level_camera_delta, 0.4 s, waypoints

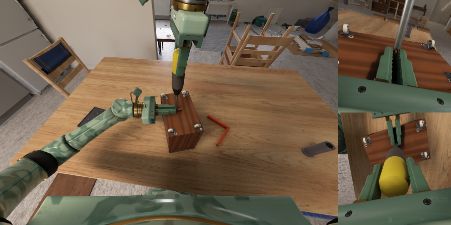R 25 175 284, -9 100 -1, -13 0 99, 37. L 16 369 284, 100 3 5, 5 0 -100, 9. Base. Head 0 54. Camera 562, 0 81 59, 100 0 0

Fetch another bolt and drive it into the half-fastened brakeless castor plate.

R477475532500500499463 L500501500500500499501 E500499
